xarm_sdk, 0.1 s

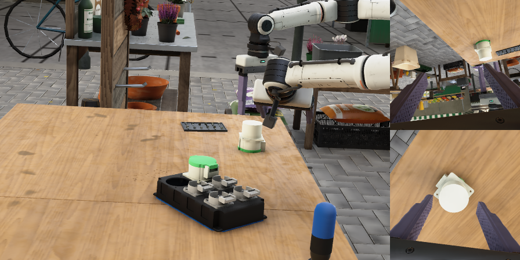R 579 -153 890, 0 0 -100, 67 74 1, 78. L 438 202 973, 0 -85 -53, 100 0 0, 100. Base. Camera 268 1755 1363, 24 -93 -27, -96 -26 6
right.set_servo_cartesian([579.4, -152.6, 889.8, 179.7, 0.0, 137.9])
right.set_gripper_position(521)
left.set_servo_cartesian([438.2, 201.6, 973.4, 179.7, 57.9, 90.0])
left.set_gripper_position(665)
base.move(0.0, 0.0, 0.0)

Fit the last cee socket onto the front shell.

right.set_servo_cartesian([579.2, -153.6, 885.8, 179.7, 0.0, 137.9])
left.set_servo_cartesian([438.1, 201.7, 973.4, 179.7, 57.9, 90.0])
